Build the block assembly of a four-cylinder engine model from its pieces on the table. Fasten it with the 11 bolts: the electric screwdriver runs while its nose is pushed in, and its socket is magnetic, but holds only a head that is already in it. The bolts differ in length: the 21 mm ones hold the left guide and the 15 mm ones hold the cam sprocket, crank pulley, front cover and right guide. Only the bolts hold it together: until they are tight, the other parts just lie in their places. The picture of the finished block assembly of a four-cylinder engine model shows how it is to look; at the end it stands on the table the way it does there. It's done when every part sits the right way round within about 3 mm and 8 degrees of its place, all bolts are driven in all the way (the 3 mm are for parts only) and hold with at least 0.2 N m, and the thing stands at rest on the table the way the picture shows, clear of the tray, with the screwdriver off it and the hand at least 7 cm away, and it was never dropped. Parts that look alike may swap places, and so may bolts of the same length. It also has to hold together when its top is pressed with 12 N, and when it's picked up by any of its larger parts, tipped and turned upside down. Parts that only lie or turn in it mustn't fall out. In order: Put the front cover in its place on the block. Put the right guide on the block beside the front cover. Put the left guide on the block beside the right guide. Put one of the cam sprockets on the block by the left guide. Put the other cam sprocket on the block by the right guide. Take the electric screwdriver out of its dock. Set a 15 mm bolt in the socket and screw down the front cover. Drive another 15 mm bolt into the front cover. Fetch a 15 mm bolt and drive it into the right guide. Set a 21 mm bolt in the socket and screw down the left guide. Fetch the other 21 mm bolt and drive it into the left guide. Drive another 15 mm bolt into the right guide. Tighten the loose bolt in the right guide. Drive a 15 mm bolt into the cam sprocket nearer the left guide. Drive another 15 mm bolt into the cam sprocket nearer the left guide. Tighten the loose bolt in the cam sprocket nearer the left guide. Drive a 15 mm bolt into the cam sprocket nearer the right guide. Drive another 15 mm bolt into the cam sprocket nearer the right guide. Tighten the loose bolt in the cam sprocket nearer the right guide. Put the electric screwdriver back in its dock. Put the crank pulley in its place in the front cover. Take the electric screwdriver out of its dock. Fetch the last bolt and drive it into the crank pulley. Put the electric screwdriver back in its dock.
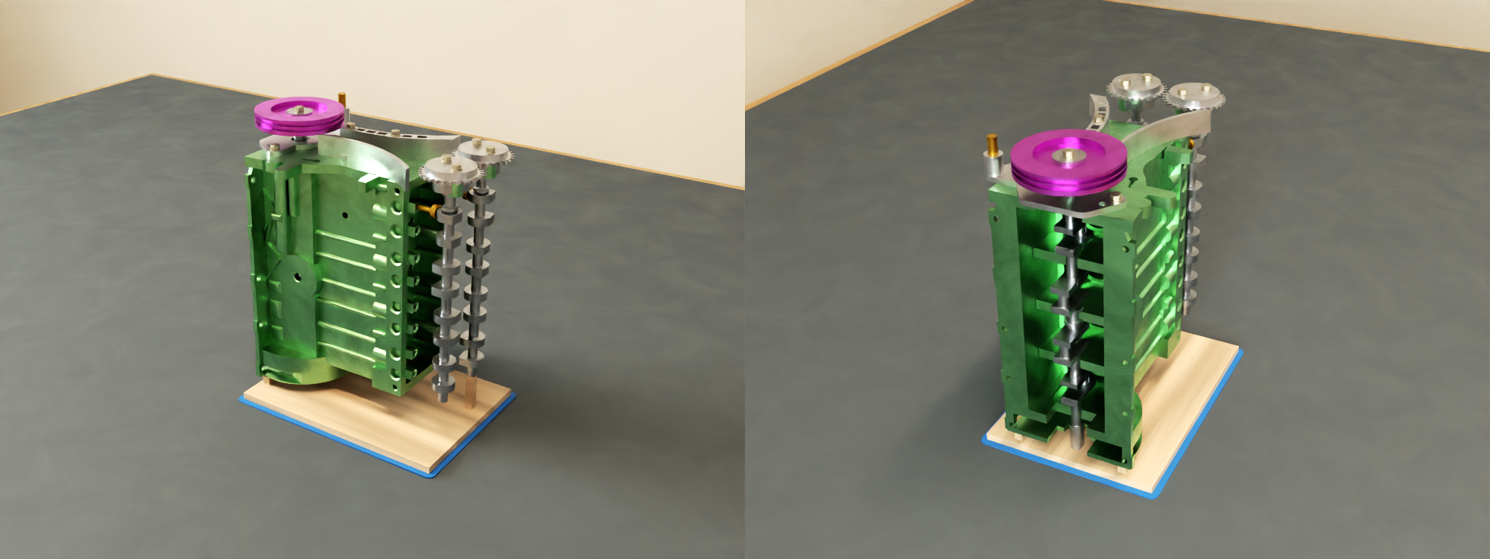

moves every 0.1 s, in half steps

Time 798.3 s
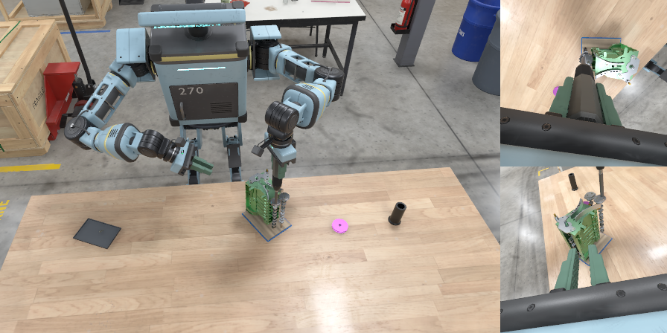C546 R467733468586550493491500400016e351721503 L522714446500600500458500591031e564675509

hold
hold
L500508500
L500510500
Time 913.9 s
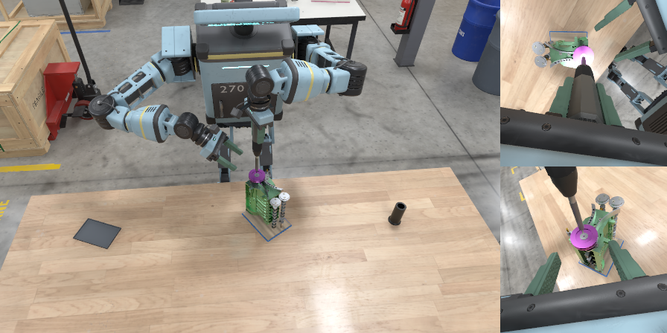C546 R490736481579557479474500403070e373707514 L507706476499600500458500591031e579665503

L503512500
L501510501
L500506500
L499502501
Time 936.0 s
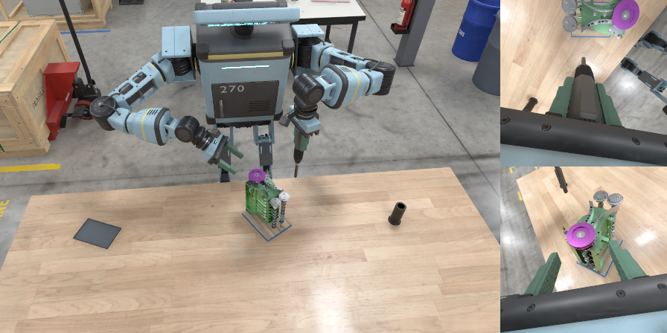C546 R488738480579557478474499404071e372707516 L543711472498600500458500591031e607673515

R409472498 L593514488
R406472495e440454570 L593514488
R404474495 L592514489
R404474495 L593514491
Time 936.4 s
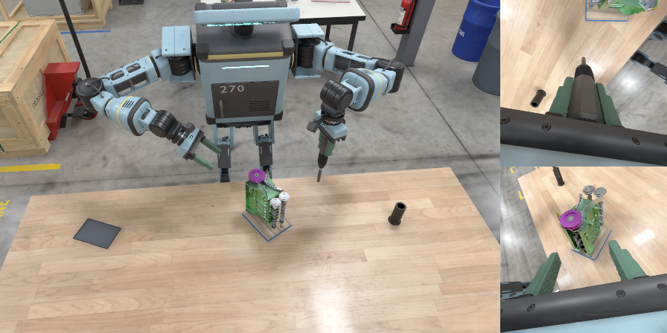C546 R468732479579557478474499404071e359697531 L564714470499600500458500591031e617677524

R404476498 L595514492
R405474497 L596516491
R406474495 L594518489
R413476493 L593516488e524504533
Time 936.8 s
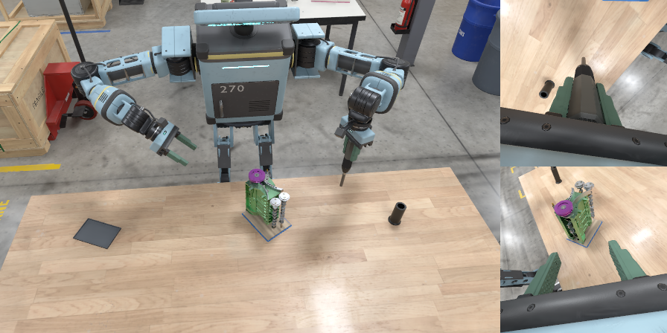C546 R447726478579557478474500404071e352691547 L584718468499600500458499591031e625680532

R422478493 L594512489
R440484497 L596512491
R460490499 L596516491
R480494501 L596516488
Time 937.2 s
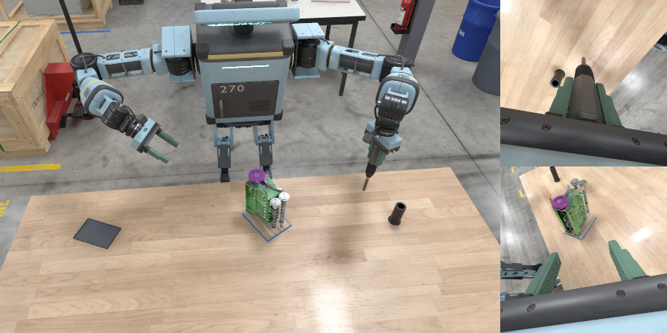C546 R434722477579557478474499403071e350687554 L605721466498600500458499591031e629681538

R492498500 L599516488
L596516491
L596514493
L590516494
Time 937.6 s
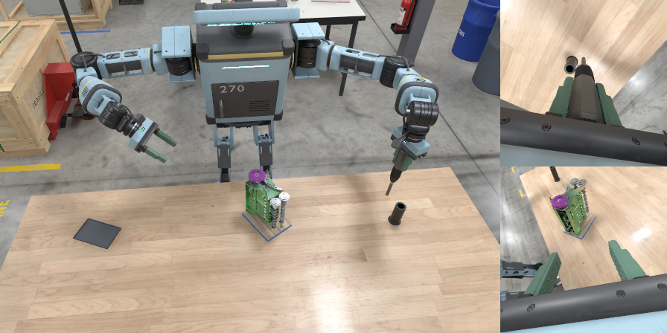C546 R433722477579557478474499403071e350687555 L626725464498600500458499591031e630683540

L580522493
L559528492
L538530494
L518526498
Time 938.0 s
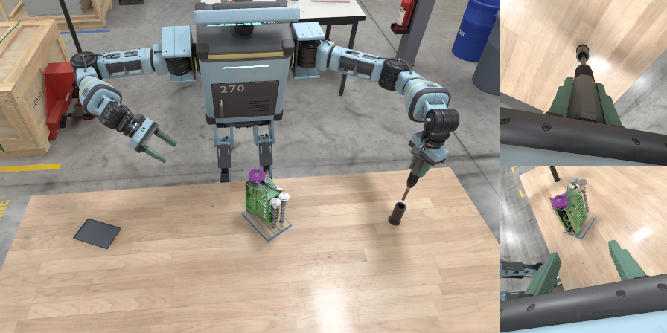C546 R433722477579557478474500403071e350687555 L640731462498600500458499591031e629685538

L506520500
L499510499
hold
hold
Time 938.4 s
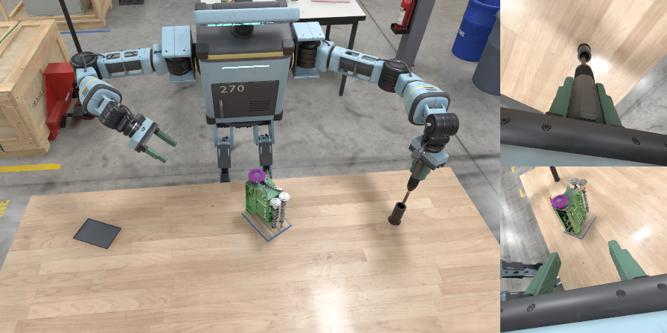C546 R433722477579557478474500403071e350687555 L641735462499600500458500591031e629686538

hold
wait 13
L499500501
L499502501
L497510503
